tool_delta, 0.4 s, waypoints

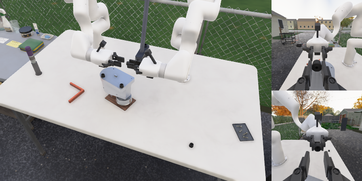R -93 680 902, 94 0 -34, -34 0 -94, 34. L -16 676 872, -94 1 33, 33 0 94, 22. Camera 1010, 0 71 71, 100 0 0

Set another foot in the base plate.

R500500500 L498501500499502501478
